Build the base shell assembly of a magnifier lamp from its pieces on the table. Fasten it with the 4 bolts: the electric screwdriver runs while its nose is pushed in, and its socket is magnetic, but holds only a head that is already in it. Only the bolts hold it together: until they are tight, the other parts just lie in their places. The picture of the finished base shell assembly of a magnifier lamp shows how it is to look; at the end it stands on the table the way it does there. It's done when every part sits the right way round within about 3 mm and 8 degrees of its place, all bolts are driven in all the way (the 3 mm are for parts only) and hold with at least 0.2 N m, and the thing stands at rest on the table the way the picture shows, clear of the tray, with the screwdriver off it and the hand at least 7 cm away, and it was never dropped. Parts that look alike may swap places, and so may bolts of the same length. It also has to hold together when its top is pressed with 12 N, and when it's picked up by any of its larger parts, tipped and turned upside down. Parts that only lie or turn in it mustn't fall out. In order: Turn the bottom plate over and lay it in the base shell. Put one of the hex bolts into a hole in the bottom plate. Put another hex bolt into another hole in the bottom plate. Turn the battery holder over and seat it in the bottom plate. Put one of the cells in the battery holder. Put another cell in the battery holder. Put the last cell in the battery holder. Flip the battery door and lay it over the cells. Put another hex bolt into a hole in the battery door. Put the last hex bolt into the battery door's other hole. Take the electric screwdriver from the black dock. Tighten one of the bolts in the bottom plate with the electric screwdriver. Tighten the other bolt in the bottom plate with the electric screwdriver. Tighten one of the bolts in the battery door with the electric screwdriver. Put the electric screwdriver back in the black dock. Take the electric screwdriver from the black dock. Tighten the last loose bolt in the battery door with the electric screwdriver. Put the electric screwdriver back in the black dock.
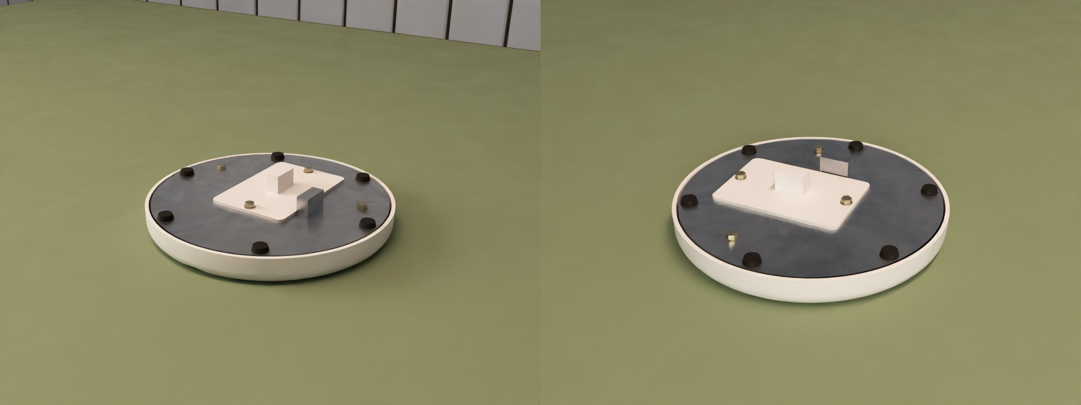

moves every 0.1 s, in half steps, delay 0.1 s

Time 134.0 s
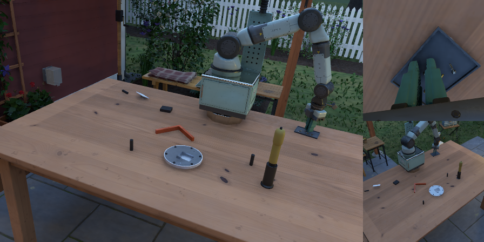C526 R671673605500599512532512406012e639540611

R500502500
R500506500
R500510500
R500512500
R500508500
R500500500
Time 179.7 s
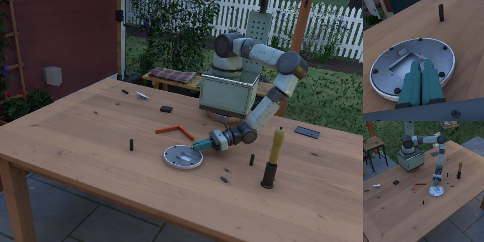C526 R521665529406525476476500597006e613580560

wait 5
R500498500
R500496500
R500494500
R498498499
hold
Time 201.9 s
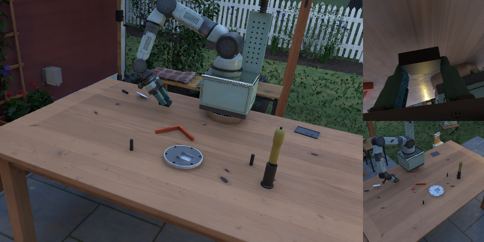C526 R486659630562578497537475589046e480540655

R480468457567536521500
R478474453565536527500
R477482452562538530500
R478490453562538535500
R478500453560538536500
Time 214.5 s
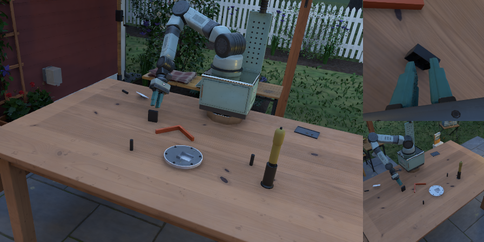C526 R474658608484568429417452472020e503560704

R505502516449538461500
R505502516448534460500e556576546
R507506518451530459500
R504510518449526458500
R502516517455518460500
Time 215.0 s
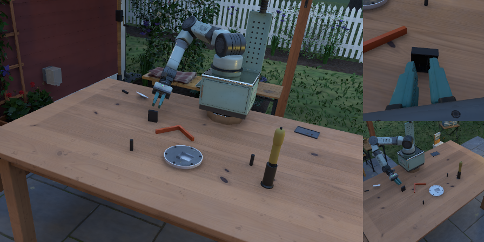C526 R475659612479537409402485516020e517580716

R500524513471510475500
R501526508485506486500
R502516501
R500506500
R498502499500500500500
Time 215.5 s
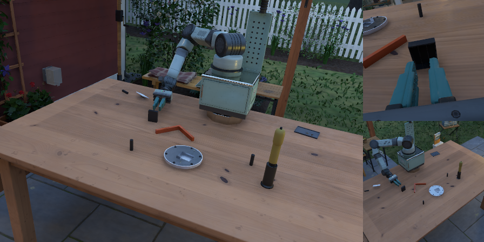C526 R476663614478526406403500522020e517587715

hold
R500500500
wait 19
R500500497
R498502486
R494506472
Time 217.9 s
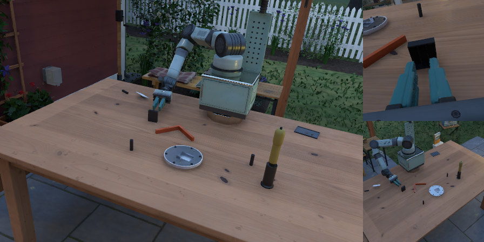C526 R475663614478526406403500522020e517587715

R489510456
R485512448
R488510453
R493508467
R496504482
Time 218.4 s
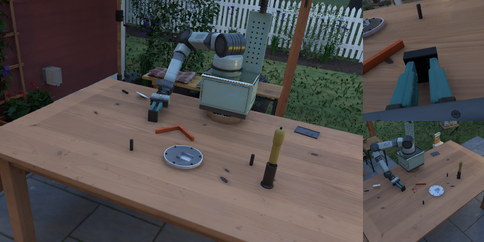C526 R472666602479526406403500522020e512596711

hold
hold
R500500500499500502493
hold
R500500500500500500500
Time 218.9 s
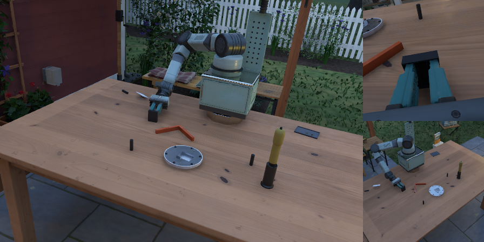C526 R472666601478526406403500522020e512597711

R502500501500500500493
hold
hold
R500500500500500500495
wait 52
R500490500
R498478499
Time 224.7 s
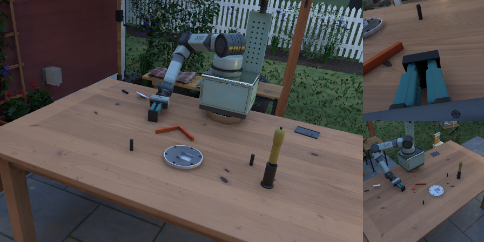C526 R472666601478526406403500522015e512596711

R489466489506500502500
R475458470511500506500
R456464449519498512500
R440478434527496518500
R431486426530494520500
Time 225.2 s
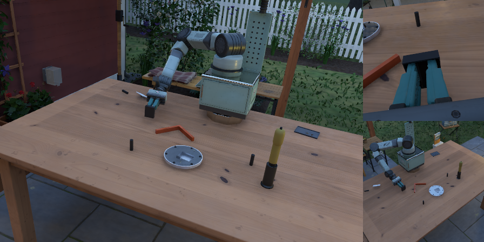C526 R467658595478532408403494521015e508592709

R431488422531494519500
R434486422533494520500
R435484417534494521500
R445484414534492521500
R458486414537490521500
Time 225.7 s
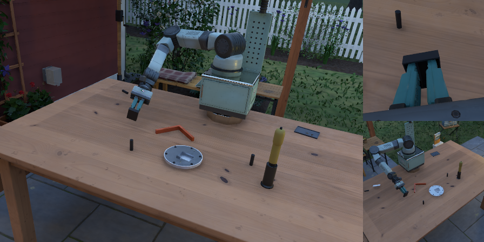C526 R449654574476553419405472510015e488587691

R475488408540486521500
R495490402543484520500
R516494404541484519500
R532494403541484519500
R546498411538484517500
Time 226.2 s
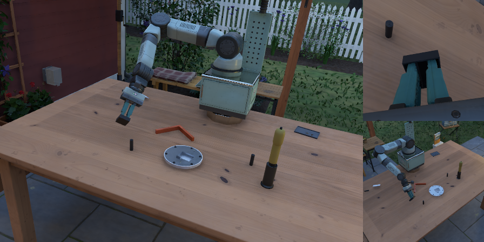C526 R446652547473576440413455482015e470562647

R559500420536484512500
R569502427534484511500e518456365
R579502427535482510500
R578504434534482508500e532480376
R584506436534482508500
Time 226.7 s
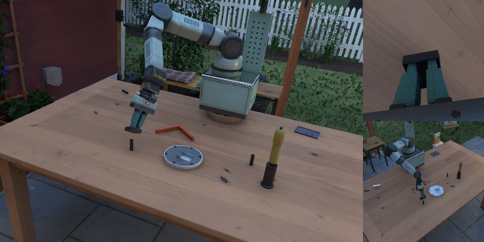C526 R461652529471587460422455457015e474552618

R587508446535482507500e541500391
R595508455538480507500
R600512469536480505500
R603514481535480504500e549514414
R601518497534482501500
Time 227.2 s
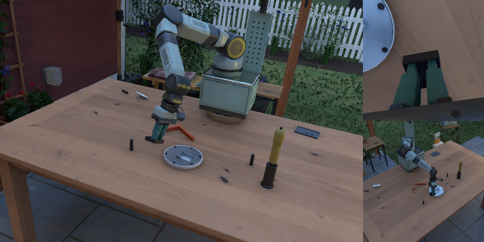C526 R487654515470595487436470430015e488552584

R599522509534482501500
R595528515530482500500
R585532515526486500500
R558534510518490499500
R529532505510496500500e513532477
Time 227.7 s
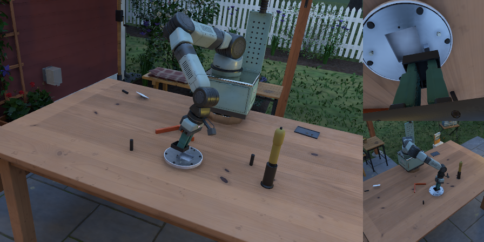C526 R512661517470595508447491415015e499558569

R512524501
R504510501501500498500
R500502500
hold
hold
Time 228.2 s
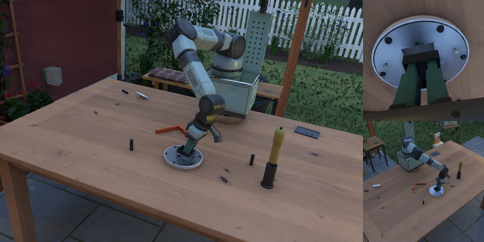C526 R514665518470595511448494415015e499561568

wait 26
R500502500
R502506501
R502510501
R502510501
R500510500
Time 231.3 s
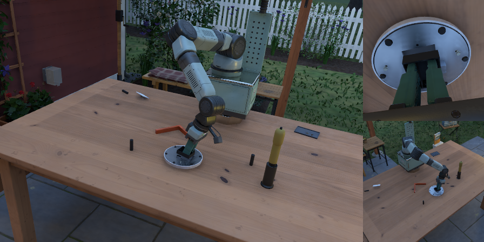C526 R514667518470595511448494415015e499562568

R500508500
R500508500
R500506500
R500506500
R500504500
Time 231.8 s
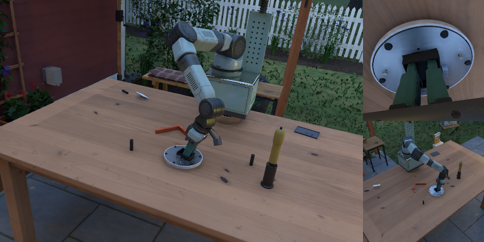C526 R514669518470595511448494415015e499563567

R502502501
R503500502
R503502500501498496500
R501506498502498491500
R500510500503500490500
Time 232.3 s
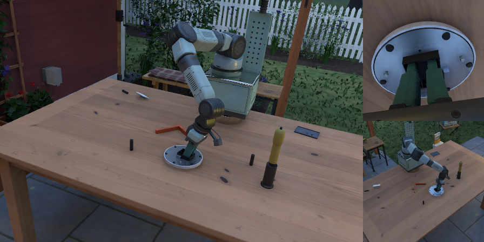C526 R514670518473596511449496414015e498564568

R500512500503500490500
R500512500502500491500
R499512502
R497510500
R497512500
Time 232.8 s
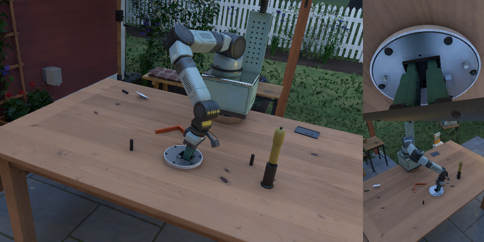C526 R514672518478597513449500414015e497567569

R500504500
R500496500
R500500500
R500498500
hold
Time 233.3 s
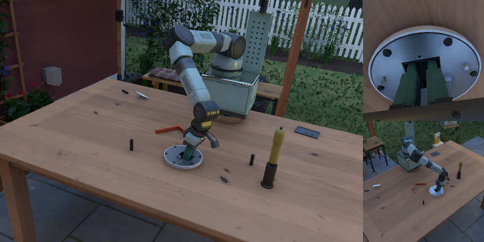C526 R514673518478597513449500414015e497567569

hold
hold
hold
hold
hold
hold
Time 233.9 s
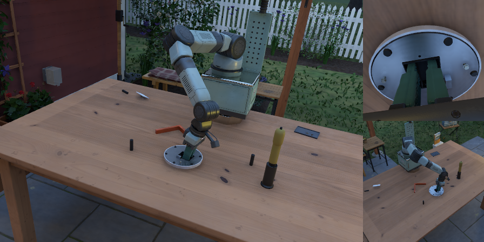C526 R514673518478597513449500414015e497567569

R500498500
R500500500
R500506500
hold
R500506500
R500502500
R500496500
R500500500
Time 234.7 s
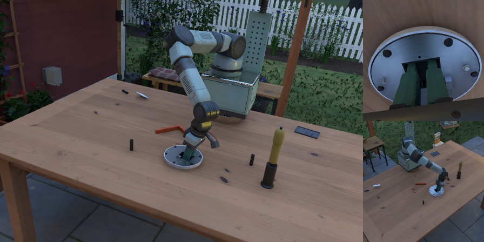C526 R514673518478597513449500414015e497567569

hold
hold
R500496500
hold
R500498500
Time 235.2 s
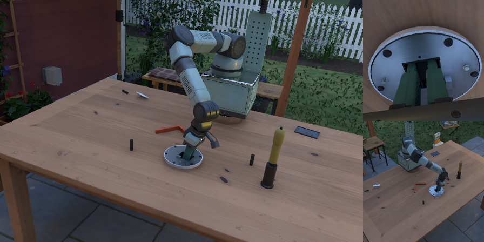C526 R514673518478597513449500414015e497567569

hold
hold
R500504500500500500515
R500504500500500500504
hold
hold
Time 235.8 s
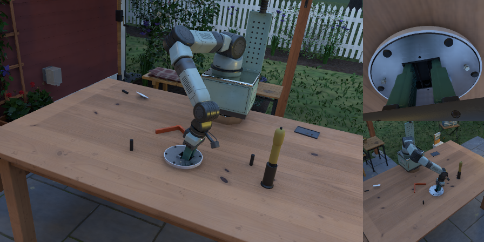C526 R514673518478597513449500414022e497567569

hold
hold
hold
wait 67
R500492500
R500478500
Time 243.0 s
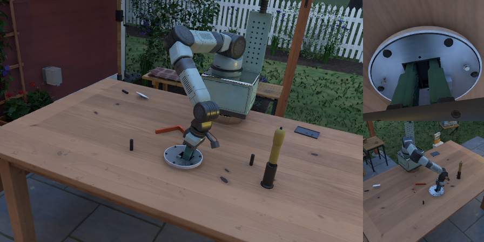C526 R514673518478597513449500414019e497567569

R496464499499500502513
R488452496499502502500
R469450491492504504500
R438460485482506507500
R410468479475508509500
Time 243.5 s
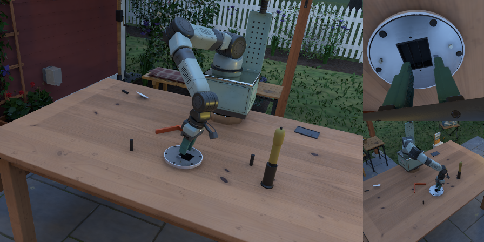C526 R507662516476597507447492416032e495558573

R394474477471510511500e466480547
R389474477467510513500
R385474482467510513500
R385472485469508511500e467488553
R386470490469508511500
